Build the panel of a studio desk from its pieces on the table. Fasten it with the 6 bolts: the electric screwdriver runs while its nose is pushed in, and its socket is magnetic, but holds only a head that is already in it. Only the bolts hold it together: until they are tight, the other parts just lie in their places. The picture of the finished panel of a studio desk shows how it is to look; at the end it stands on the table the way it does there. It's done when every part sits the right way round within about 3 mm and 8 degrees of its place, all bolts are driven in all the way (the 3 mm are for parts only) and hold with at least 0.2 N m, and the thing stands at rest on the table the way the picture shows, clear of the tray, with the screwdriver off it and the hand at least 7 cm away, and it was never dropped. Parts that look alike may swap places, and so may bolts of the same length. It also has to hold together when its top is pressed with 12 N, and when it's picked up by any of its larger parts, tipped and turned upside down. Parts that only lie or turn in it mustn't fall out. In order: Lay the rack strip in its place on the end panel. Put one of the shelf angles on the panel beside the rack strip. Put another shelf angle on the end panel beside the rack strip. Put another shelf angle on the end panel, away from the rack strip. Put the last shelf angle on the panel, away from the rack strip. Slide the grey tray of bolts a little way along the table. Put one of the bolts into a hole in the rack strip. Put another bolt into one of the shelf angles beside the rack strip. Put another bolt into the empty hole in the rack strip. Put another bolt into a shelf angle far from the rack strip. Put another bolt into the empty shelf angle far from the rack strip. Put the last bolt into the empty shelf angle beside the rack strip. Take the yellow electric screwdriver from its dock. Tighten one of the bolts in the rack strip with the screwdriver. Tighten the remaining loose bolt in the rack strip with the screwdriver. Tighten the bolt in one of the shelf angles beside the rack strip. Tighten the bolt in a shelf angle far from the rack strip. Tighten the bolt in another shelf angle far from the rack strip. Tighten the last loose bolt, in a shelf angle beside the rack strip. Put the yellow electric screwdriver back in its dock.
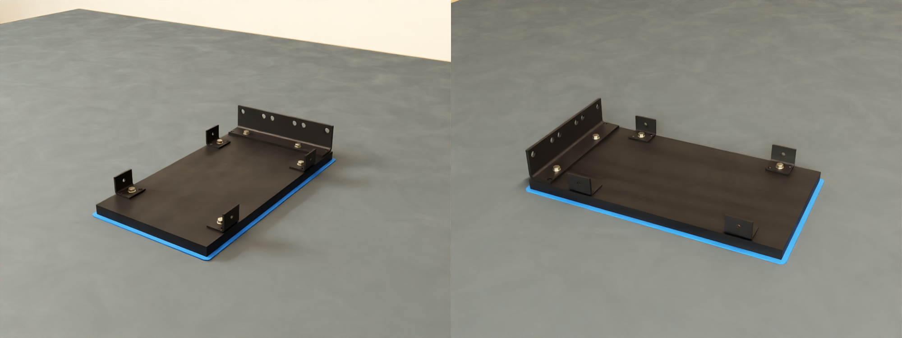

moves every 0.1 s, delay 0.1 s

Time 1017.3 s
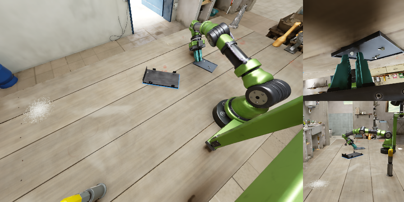C559 R576631412522566428596500529014e567569380

hold
hold
R500500500500500500497
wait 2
R500500500500500500497
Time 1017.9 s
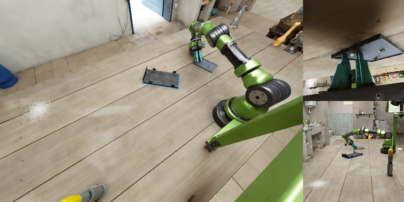C559 R576631412522566428596500529012e567569380

hold
R500500500500500500497
hold
hold
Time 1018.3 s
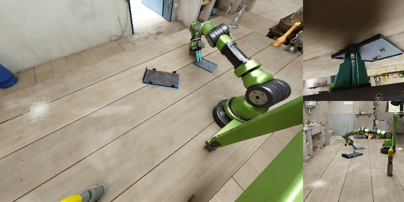C559 R576631412522566428596500529006e567569380

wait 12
R500498500
R500493500501499500500
R497488498502497501500
R489483494505493502500
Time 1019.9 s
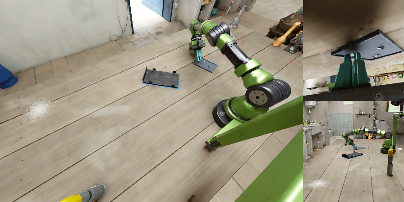C559 R576629412523567429595500530006e567568379

R478479490508488503500
R467478486510484504500
R460479482511481506500
R457482480512479508500
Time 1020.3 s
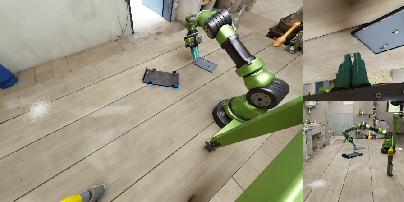C559 R565621407531576443587500549006e555553369

R455486479513478509500
R454492479513477511500
R454496480512476512500
R453498479510476513500
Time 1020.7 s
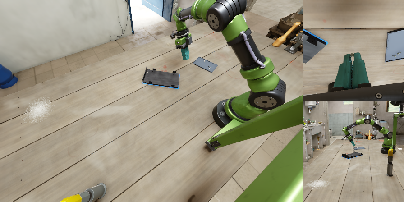C559 R545616397533590471566501575006e545536347

R453499479509476514500
R453500480508476515500
R453500480507476516500
R453500479505476516500
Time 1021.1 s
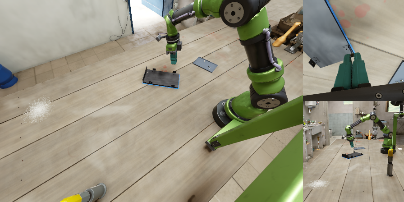C559 R524615388518598493534500594006e546525331

R453502479503476517500
R454504479502477517500
R455506479501478516500
R456510480499478516500
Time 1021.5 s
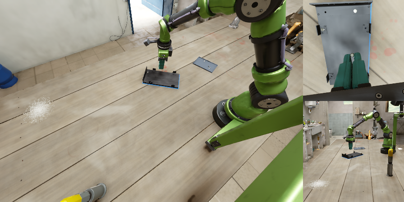C559 R504616378495600500499500600006e550520326

R460513482498480514500
R467515486498484511500
R477516490498489509500
R489515495498493506500
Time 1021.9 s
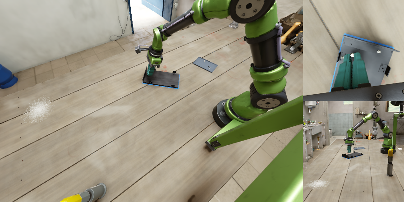C559 R488622370477597493472500596006e548522329

R498513499499496503500
R500509500
R500506501
hold
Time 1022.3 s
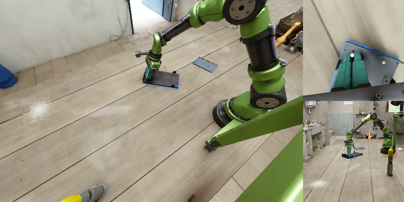C559 R486627369473596490467500594006e547525333

hold
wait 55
R498502500
R497504499
R497505499
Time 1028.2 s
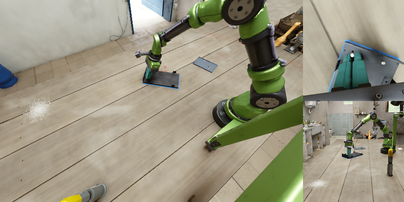C559 R486628370473596491467500594006e547525333

R498505499
R499505500
R499504500
R500502500
